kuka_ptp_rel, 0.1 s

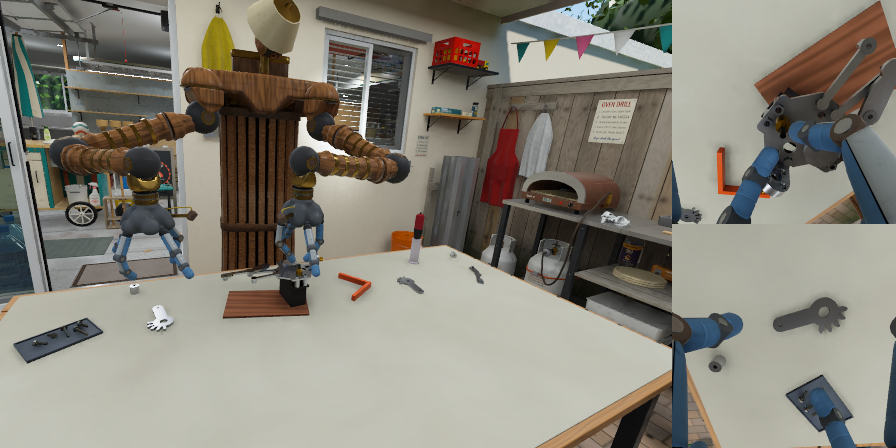R joints 70 72 -93 114 72 -95 87, 590 -372 141, -1 0 -100, 72 -69 -1, 105, tips 0 -69 179, 142 0 161, 0 55 179, -146 0 158. L joints 28 73 -87 101 75 -96 165, 648 29 167, -2 0 -100, 6 -100 0, 23, tips 0 21 179, 146 0 158, 0 -22 179, -146 0 158. Torso joints 331. Base. Camera 1548 -196 540, -90 33 -27, 33 94 7

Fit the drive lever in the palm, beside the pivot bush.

R: PTP_REL {A1 -0.64, A2 -1.17, A3 -0.38, A4 -1.28, A5 -1.30, A6 0.30, A7 3.82}
R: GRIP(82.8)
R: SET_thumb({thumb_x 0.0, thumb_y 2.8, thumb_z 0.0})
R: SET_middle({middle_x 0.0, middle_y -3.6, middle_z -4.0})
L: PTP_REL {A1 0.01, A2 -0.06, A3 -0.07, A4 -0.02, A5 -0.08, A6 0.06, A7 -0.02}
L: GRIP(22.9)
SET_torso({t1 1.1})
